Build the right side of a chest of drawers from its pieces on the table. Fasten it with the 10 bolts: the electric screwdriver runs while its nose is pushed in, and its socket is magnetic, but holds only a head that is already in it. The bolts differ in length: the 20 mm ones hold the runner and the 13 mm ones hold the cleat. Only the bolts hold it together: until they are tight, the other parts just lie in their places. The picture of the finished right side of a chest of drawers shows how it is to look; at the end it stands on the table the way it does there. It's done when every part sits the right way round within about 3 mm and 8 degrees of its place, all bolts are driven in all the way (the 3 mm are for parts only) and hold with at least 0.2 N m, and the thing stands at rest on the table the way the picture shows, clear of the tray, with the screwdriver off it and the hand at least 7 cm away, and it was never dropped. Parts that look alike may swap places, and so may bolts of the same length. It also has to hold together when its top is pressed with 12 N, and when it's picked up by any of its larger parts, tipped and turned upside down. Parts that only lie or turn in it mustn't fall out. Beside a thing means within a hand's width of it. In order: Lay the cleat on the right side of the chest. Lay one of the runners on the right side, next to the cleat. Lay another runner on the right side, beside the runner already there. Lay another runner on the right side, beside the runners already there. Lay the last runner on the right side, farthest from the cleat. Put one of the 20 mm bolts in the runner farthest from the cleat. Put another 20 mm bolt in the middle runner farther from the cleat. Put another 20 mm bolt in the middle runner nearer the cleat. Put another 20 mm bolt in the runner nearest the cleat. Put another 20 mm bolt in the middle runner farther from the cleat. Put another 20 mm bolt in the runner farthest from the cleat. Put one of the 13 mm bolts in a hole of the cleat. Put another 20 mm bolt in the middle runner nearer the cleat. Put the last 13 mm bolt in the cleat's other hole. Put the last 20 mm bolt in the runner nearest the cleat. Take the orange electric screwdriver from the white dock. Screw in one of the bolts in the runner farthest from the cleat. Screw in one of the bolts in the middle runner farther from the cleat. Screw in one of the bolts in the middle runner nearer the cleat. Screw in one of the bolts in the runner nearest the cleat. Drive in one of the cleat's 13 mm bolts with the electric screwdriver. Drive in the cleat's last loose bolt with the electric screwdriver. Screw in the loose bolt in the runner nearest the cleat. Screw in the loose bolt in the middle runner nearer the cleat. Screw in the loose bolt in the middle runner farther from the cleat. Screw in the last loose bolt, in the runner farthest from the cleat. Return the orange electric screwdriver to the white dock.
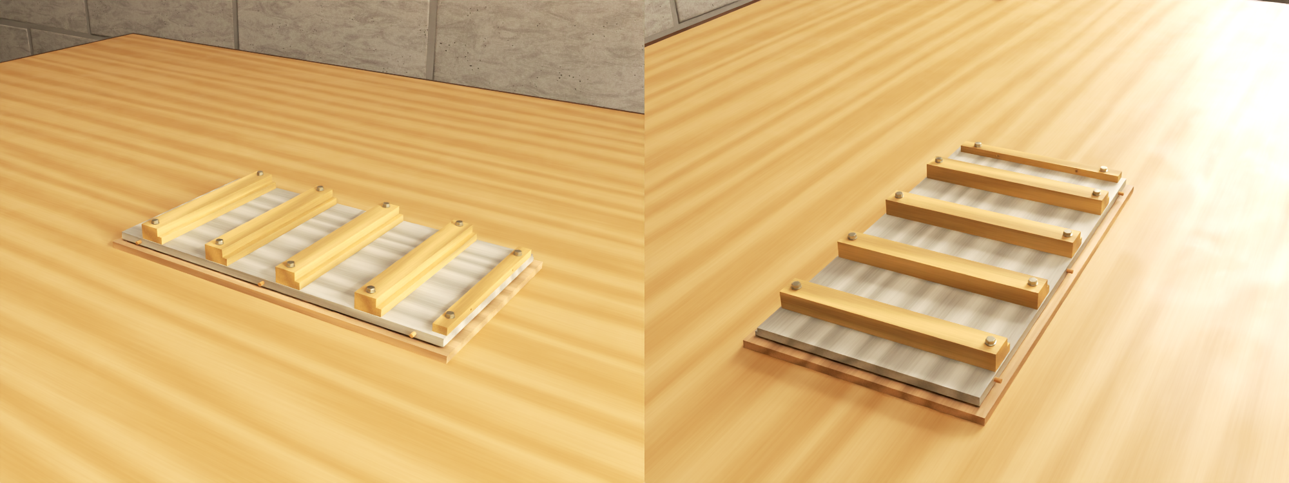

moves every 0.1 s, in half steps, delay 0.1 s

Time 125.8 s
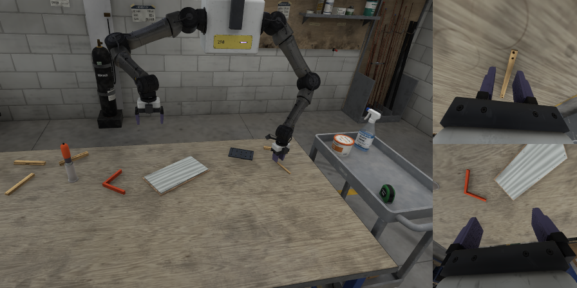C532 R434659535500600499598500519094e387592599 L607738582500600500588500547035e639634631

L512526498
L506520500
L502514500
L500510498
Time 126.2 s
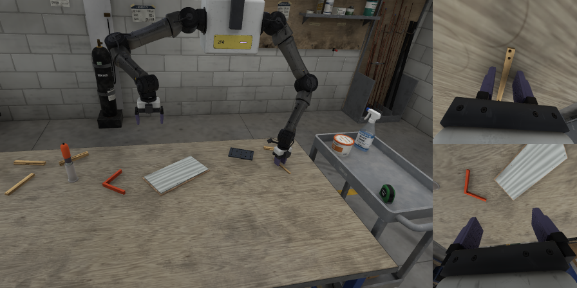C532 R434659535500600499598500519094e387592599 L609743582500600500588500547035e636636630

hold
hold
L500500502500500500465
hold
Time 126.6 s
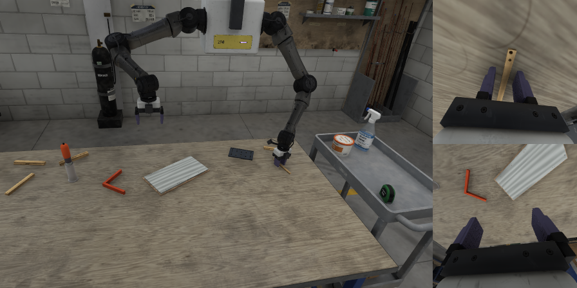C532 R434659535500600499598500519094e387592599 L609744582500600500588500547035e635637630

hold
hold
hold
hold
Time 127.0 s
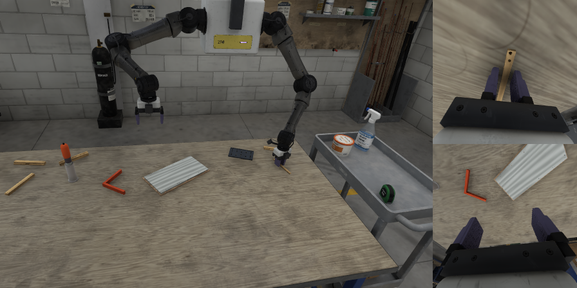C532 R434659535500600499598500519094e387592599 L609744582500600500588500547016e635637630

hold
hold
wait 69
L500498500
L500490500
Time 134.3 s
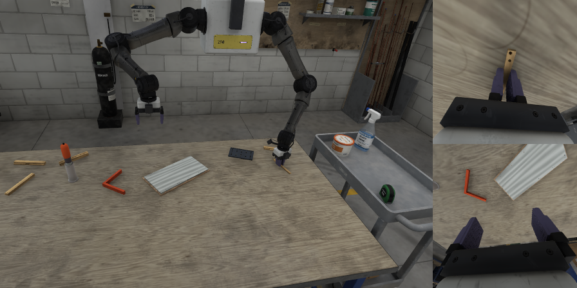C532 R434659535500600499598500519094e387592599 L609744582500600500588500547010e635637630

L500480500502498500500
L494464498506494504500e522480495
R504500504500500498500 L486450494512488508500
R514502514500498492500 L474436491520476516500
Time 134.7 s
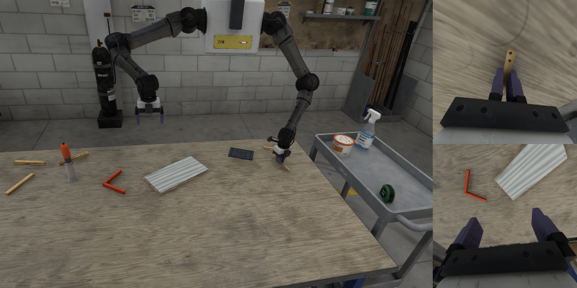C532 R434659535500600499598500519094e387592599 L608736581497600504586500552010e639633629

R527504529500496482460 L460428487531466521500
R541504545497492472460 L450424487539458527500
R555504559497490462460 L442420483543454531500
R568506568497488454460 L440420483547450531500
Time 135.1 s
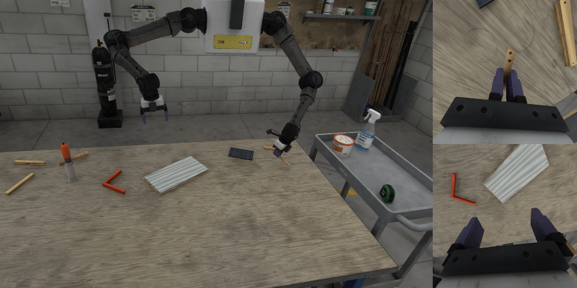C532 R442660544519598499595482524082e383589604 L598720579475593525567498574010e641630626

R574506572497488450460 L440418481547450531500
R582504568497486448462 L439418477547448533500e492498482
R588502562497486446500 L437416476547448533500
R591500552497486444500 L439416473545450533500
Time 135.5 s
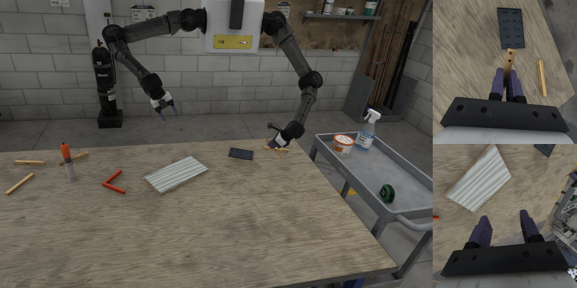C532 R459661558554584500579450534046e381587609 L585703574443573538538482591010e639630623

R595500544497486444500 L441418475545450533500
R599502532495486444500 L441418475547448533500
R603502522495486444500 L443416473547448533500
R604502509497486446500 L443414469545448533500
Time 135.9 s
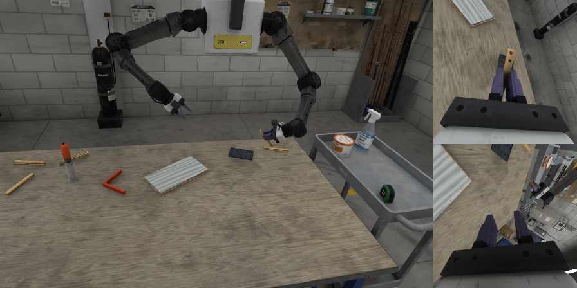C532 R480662566582557505550424543035e385601611 L573685569416544531511457590010e637632625

R602500502497486448500 L443416469545448533500
R594500496497488452500 L445416467547450533500e499514528
R582500492497490458500 L445416467547450533500
R568500490497492466500 L447420467543450531500
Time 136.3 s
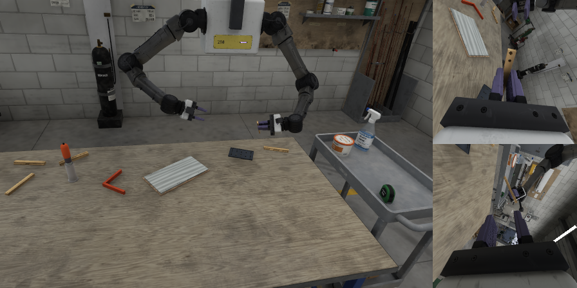C532 R500662565596525513516414548035e399624612 L561667562402516508494430571010e637635630

R554498491497494472500e556554495 L447430469539454527500
R542500491499494478500 L445446473533464521500
R536500491500496484500 L445462475522474515500
R534500493500496486500 L452480483512486510500
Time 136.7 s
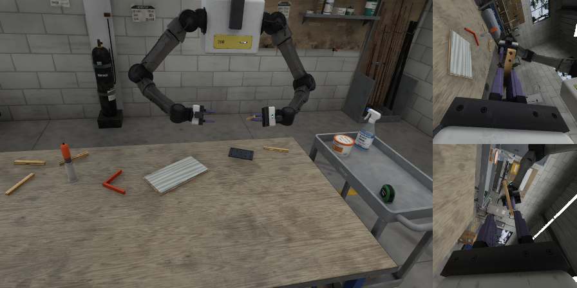C532 R510662563598509517499413549035e410634611 L550655556401501483490415551010e634639634

R536498495498496488500 L460492491504494504500
R542498497498498490500 L470498495
R548500503500498492500 L482500496
R554502509
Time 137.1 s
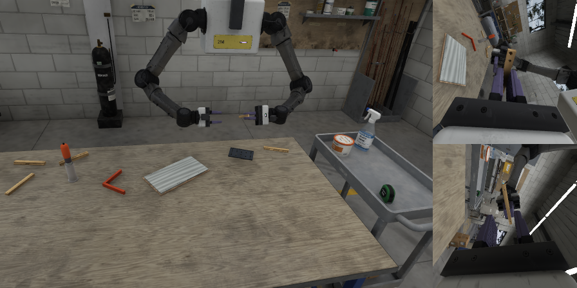C532 R519662563598501519491414549035e418639610 L543654554402500481491413549010e630641632

R556500509
R552500509
R542500509e522510491
R528500507
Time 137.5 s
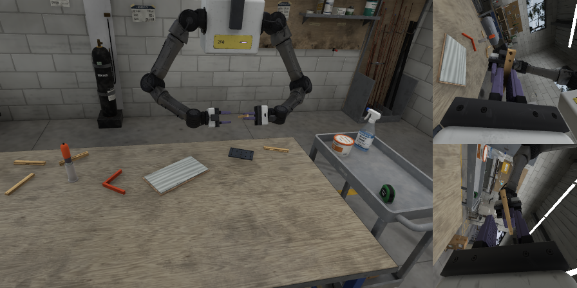C532 R530662565598500519491413549035e425643608 L543654554402500480490413549010e630641632

R518500504
R508500502
hold
hold
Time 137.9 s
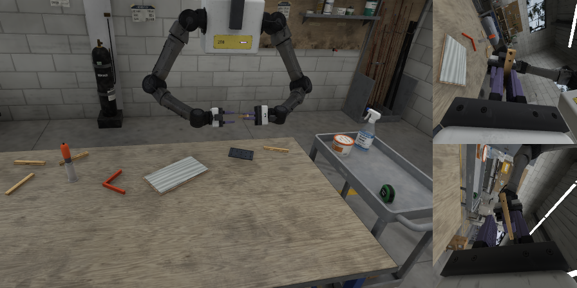C532 R532662565598501519491413549035e426643608 L543654554402500481490413549010e630641632

hold
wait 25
R504498500
R510496498
R518494496
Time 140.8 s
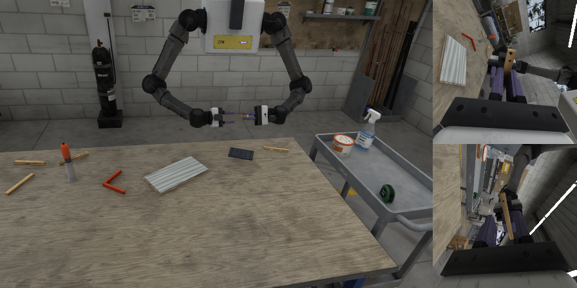C532 R533662565598501519491413549035e427643608 L543654554402500481490413549010e630641632

R524494495
R528494497
R532496499
R528496499
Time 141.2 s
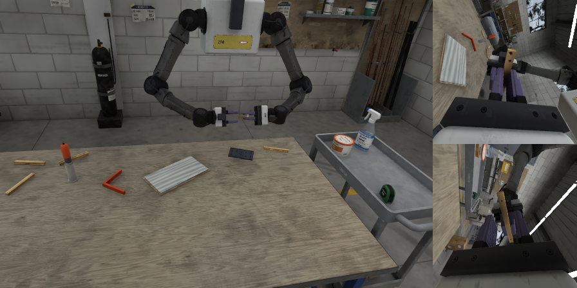C532 R538660565598501519491413549035e430644606 L543654554402500480490413549010e630641632

R522498501500498500500
R514500502
R508502502
R504500502
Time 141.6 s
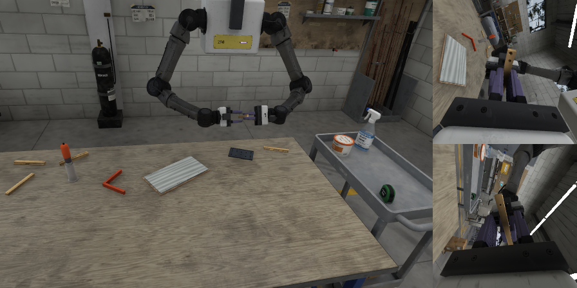C532 R542660565598500520490413549035e433645604 L543654554402500481490413549010e630641632

hold
hold
R500500500500500500465
hold
hold
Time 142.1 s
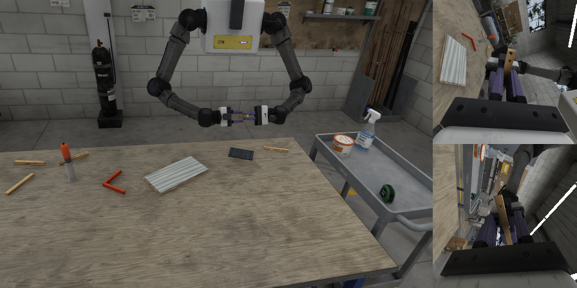C532 R542660565598501520490413549033e433645604 L543654554402500481490413549010e630641632

hold
hold
hold
hold
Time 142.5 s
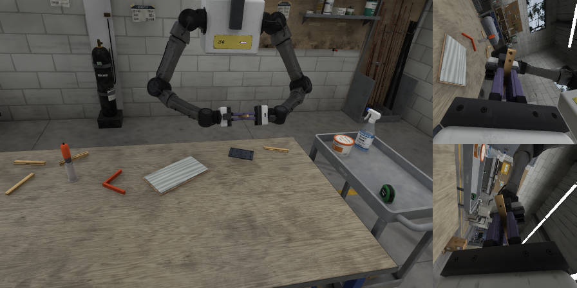C532 R542660565598501520490413549011e433645604 L543654554402500481491413549010e630641632

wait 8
L500500500500500500504
hold
L500500500500500500514
L500500500500500500508
hold
hold
